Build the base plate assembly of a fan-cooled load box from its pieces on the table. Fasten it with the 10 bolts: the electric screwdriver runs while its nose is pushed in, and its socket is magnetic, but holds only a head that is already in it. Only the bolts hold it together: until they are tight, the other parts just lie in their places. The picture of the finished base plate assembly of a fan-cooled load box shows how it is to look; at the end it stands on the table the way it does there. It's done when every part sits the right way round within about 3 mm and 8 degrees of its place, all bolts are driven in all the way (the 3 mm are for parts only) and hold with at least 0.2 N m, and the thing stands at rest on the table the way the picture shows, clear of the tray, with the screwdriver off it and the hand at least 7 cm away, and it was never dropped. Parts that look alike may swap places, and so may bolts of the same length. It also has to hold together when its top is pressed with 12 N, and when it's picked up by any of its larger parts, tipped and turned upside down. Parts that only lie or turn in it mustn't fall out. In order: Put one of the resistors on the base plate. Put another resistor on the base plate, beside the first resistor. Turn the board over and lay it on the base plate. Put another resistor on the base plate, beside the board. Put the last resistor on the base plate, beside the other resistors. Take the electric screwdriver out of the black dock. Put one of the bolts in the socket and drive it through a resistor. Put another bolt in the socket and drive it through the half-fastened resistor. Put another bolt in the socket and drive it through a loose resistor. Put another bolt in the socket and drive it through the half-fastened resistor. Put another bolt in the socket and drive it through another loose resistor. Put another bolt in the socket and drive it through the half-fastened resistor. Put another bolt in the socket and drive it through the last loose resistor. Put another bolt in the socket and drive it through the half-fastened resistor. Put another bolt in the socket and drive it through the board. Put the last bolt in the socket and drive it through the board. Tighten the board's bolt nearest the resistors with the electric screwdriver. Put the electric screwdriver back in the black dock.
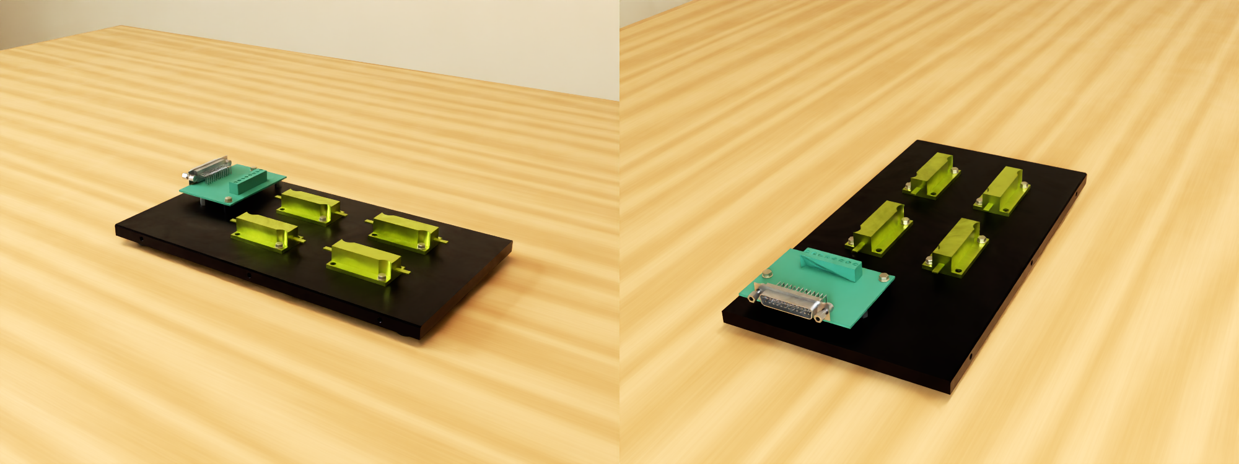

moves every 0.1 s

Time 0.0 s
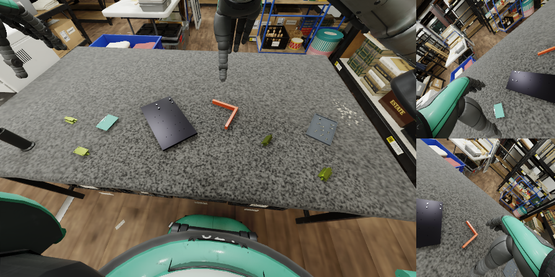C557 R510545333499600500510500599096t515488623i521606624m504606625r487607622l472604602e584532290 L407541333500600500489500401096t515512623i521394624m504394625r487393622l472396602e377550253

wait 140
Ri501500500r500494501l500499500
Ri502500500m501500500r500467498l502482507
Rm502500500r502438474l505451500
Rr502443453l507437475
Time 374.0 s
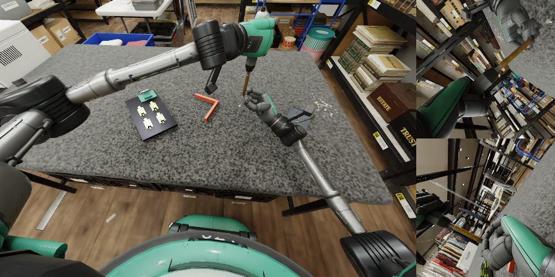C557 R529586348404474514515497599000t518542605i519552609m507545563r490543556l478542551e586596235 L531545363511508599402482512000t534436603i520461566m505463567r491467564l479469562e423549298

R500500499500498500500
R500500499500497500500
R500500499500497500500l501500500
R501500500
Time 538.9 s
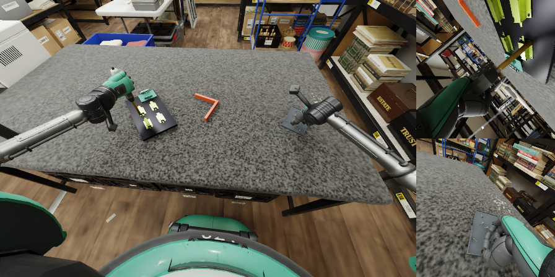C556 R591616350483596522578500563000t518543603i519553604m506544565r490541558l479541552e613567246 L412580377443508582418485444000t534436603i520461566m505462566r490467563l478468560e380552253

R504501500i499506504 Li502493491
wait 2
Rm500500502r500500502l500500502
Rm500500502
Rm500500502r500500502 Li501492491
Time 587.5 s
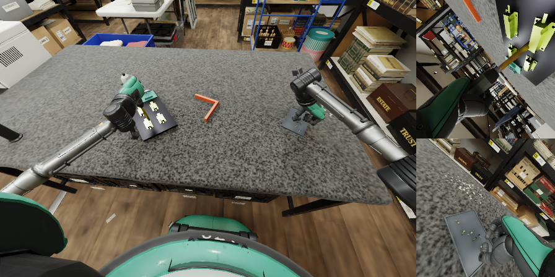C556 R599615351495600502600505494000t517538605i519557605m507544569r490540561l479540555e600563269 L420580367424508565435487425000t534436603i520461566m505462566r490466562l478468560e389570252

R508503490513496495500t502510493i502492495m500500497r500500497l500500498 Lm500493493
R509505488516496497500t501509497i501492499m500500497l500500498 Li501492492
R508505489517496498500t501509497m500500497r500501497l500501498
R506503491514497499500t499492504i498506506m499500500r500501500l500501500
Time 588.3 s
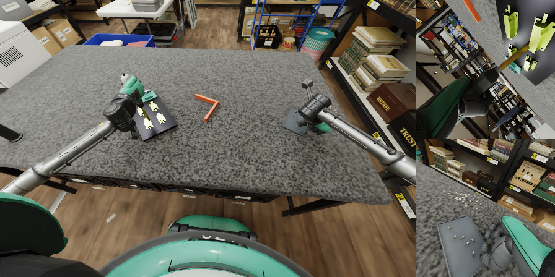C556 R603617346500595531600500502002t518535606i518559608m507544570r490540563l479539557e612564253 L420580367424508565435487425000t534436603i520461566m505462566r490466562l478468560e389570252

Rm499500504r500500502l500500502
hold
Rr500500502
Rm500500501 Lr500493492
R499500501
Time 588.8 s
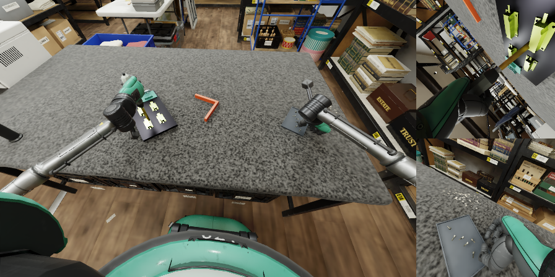C556 R603617346500595531600500502003t518534607i518560608m506544574r490540566l479539559e612564252 L420580367424508565435487425000t535436603i521461566m505462566r491466562l478468560e389570252

Li501492492
hold
hold
hold
Li500492492
hold
Ll500493488
hold
hold
hold
hold
Li501492491
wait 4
Li502492491m500493492
hold
Ll500493489
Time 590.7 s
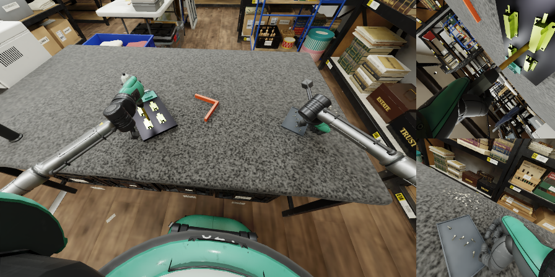C556 R603617346500595531600500502003t518534607i518560608m506544574r490540566l479539559e612564253 L420580367424508565435487425000t534436603i520461566m505462566r490466562l478468560e389570252

Lr499493492
hold
Li501492492
hold
hold
Lm500493493
hold
hold
Li500492492
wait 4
R500500503
R499502506500499500500
R499505510500497500500
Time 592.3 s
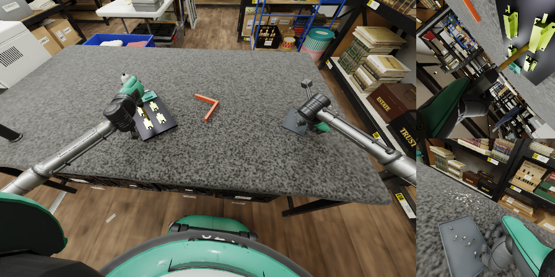C556 R603618347499595531600500503003t518534607i518560608m506544574r490540566l479539559e611564253 L420580367424508565435487425000t534436603i520461566m505462566r490466562l478468560e389570252

R499508514500496500500 Li501492492
R500510514500496500500
R499510511500497500500
R500509506e499500504
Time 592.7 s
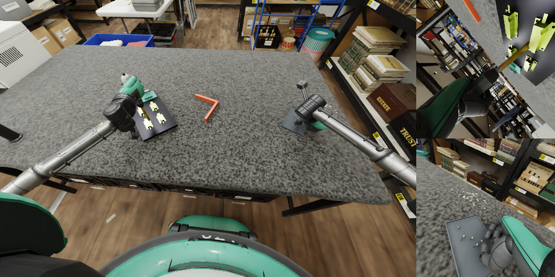C556 R603622352498595531600500508003t518534607i518560608m506544574r490540566l479539559e609565256 L420580367424508565435487425000t534436603i520461566m505462566r490466562l478468560e389570252

R500507504 Li502492491
R501505501
hold
hold
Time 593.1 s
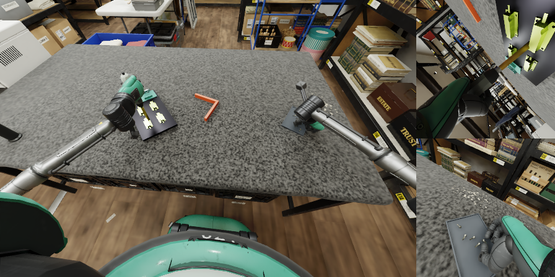C557 R603627349498595531600500508003t518534607i518560608m506544574r490540566l479539559e608569253 L419584363424508565435487425000t535436603i521461566m505462566r490466562l478468560e389574248

hold
hold
Li501492492
hold
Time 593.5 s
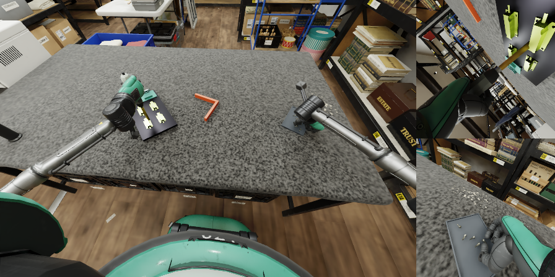C557 R603627349498595531600500508003t518534607i518560608m506544574r490540566l479539559e608569253 L419584363424508564435487425000t535436603i521461566m505462566r490466562l478468560e389574248

R499501501 Ll501492489
R499502501
hold
R500502501
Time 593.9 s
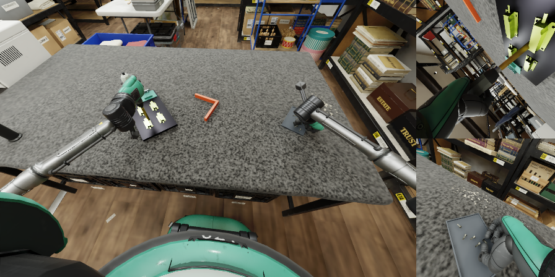C556 R603623352498595531600500507003t518534607i518560608m506544574r490540566l479539559e608565257 L420580367424508565435487425000t535436603i521461566m505462566r490466562l479468560e389570252

Li500492492
Rt500502500i500498500 Lr500493492
Rt500502499i500498499 Ll500493489
Rt500504498i500496498m500500497r500500497l500500498
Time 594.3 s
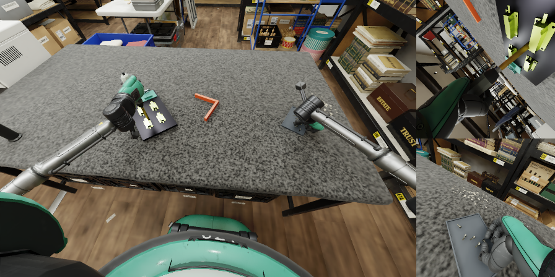C556 R603623352498595531600499507001t518535606i519559607m506544574r490540566l479539559e608565257 L420580367424508565435487425000t534436603i520461566m505462566r491466562l478468560e389570252

R499501500
R499501500t500502499i500498500m500500497l501500497 Ll500493489
Ri500499500m500500497r500500497 Ll499490489
Rt500501500i500499500m500500497l501501498
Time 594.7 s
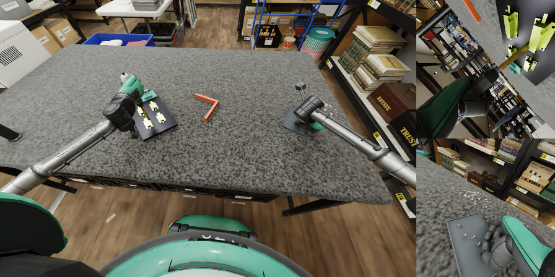C556 R603623352498595531600500508000t518538605i519556606m506544570r491540562l479539556e608565256 L420580367424508565435487425000t534436603i520461566m505462566r491466562l478468560e389570252

Rt500502500i500499500m500500497r500500497l500500498 Li501492491
Ri500498500m500500497r500500497l500500498
Rm500500497l500500498 Li502492491l499491488
Rt500502500i500498500m500500497r499501498l500501498
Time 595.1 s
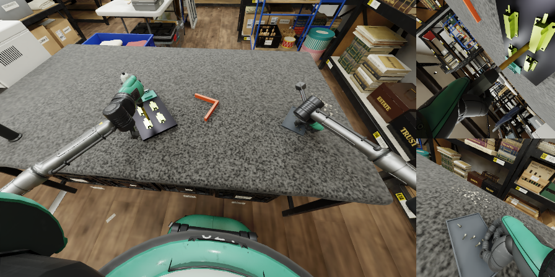C557 R602628349498595531600500508000t518539605i519554606m506544566r491540559l479540554e608570253 L419584363424508564435487425000t534436603i520461566m505462566r491466562l478468560e389574248

R500501501m500501498
Rt500502499i500498500l500501499
R499502501t500503499r500502499
hold
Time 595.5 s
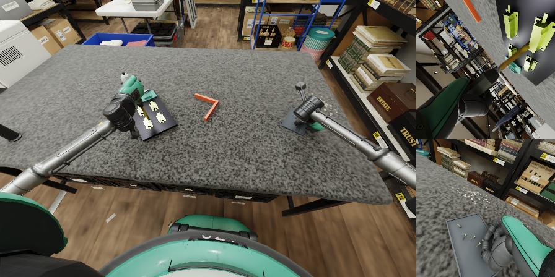C556 R603623352498595531600500507000t518539606i519553606m506544565r490541558l479541552e608565257 L420580367424508565435487425000t534436603i521461566m505462566r491466562l478468560e389570252

hold
R500501500i500498499 Lr499493491
hold
hold
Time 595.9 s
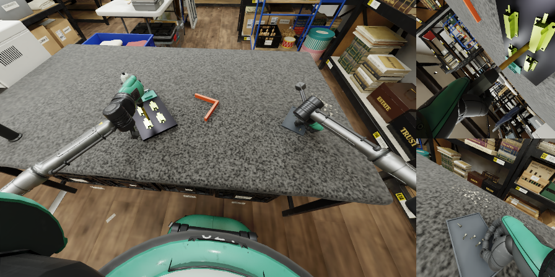C556 R603624352498595531600500508000t518540605i519554607m506545565r490542557l479541552e608565256 L420580367424508565435487425000t534436603i521461566m505462566r490466562l478468560e389570252

hold
Li501492491l499491487
hold
hold
Re460553482
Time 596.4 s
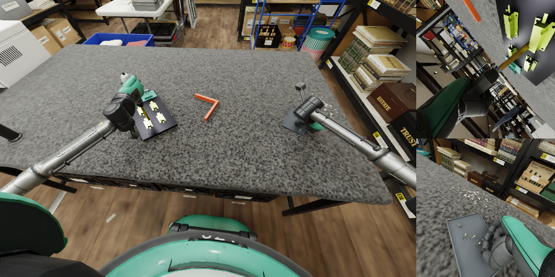C556 R603624352498595531600500508000t518540605i519554607m506545565r490542557l479541552e608565256 L420580367424508565435487425000t534436603i520461566m505462566r490466562l478468559e389570252

Li500492492
Ri500497499
hold
hold
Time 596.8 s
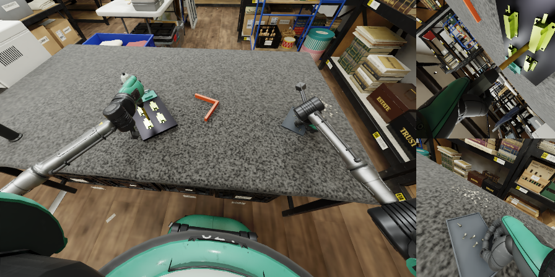C556 R603624352498595531600500508000t518540606i519553607m506545565r490542557l479541552e599579252 L420580367424508565435487425000t534436603i520461566m505462566r490466562l478468559e390570252

R500500502t500503499
R500499502 Ll500491487
R499498501
R499497500i501497498 Li501492492
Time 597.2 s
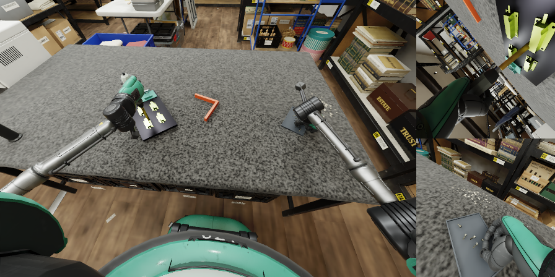C556 R603623352498595531600500508000t518540606i519553607m506545565r490542557l479541552e598579252 L420580367424508565435487425000t534436603i520461566m505462566r490466562l478468559e389570252

R499495500 Lr500492492
R500492500
R500490500 Li502492491
R501491500
